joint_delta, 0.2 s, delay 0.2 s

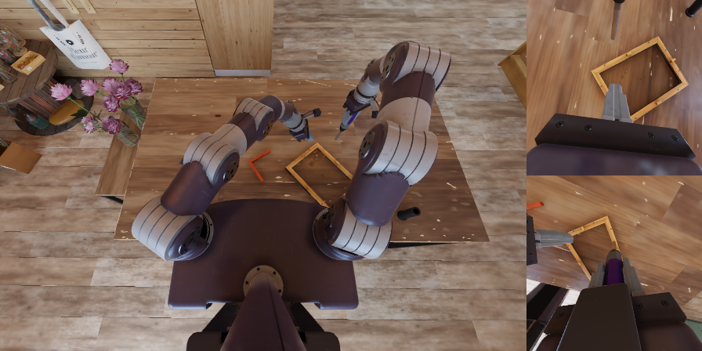R joints 19 45 23 69 1 43 -50, 523 -344 301, 1 1 -100, 50 -87 -1, 31. L joints -32 78 14 47 58 35 75, 504 -214 186, 0 -58 -81, -100 -1 0, 0. Torso joints 896. Base. Head 0 68. Camera 3 -2 986, 37 0 -93, 0 -100 0

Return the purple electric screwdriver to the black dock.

R599432538577500457401469 L499458509532497502504501 B500500500
